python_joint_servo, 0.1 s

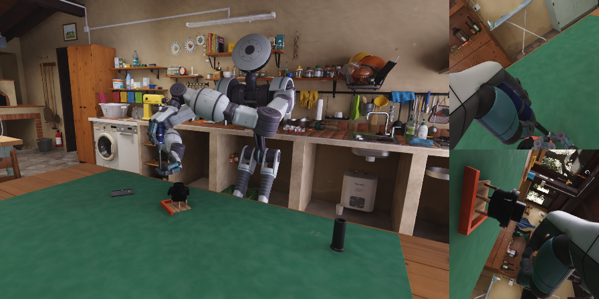R joints 65 57 -73 112 -42 -28 26, 763 -177 152, 97 -16 -20, 19 98 10, 0, tips 25 49 133, 28 67 135, 9 56 79. L joints 98 10 -71 94 38 -95 72, 760 -178 309, 3 -3 -100, -100 1 -3, 27, tips 21 -33 153, 33 -80 154, 9 -81 154. Torso joints 481. Base. Camera 1669 665 531, -86 -46 -21, -48 88 2
right.servo_j([1.139, 0.987, -1.275, 1.962, -0.736, -0.494, 0.454])
right.gripper.move(0.000)
right.move_thumb(0.025, 0.049, 0.133)
right.move_index(0.028, 0.067, 0.135)
right.move_middle(0.009, 0.056, 0.079)
left.servo_j([1.703, 0.177, -1.247, 1.639, 0.656, -1.654, 1.261])
left.gripper.move(0.027)
left.move_thumb(0.021, -0.033, 0.153)
left.move_index(0.033, -0.080, 0.154)
left.move_middle(0.009, -0.081, 0.154)
torso.move(0.481)
base.move(0.000, 0.000, 0.000)

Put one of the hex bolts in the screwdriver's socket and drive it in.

right.servo_j([1.142, 0.989, -1.275, 1.965, -0.733, -0.496, 0.451])
right.move_thumb(0.025, 0.053, 0.132)
right.move_index(0.029, 0.062, 0.132)
left.servo_j([1.733, 0.176, -1.240, 1.641, 0.683, -1.669, 1.261])
left.gripper.move(0.012)
left.move_thumb(0.024, -0.061, 0.144)
left.move_index(0.031, -0.068, 0.151)
left.move_middle(0.008, -0.068, 0.149)
torso.move(0.480)
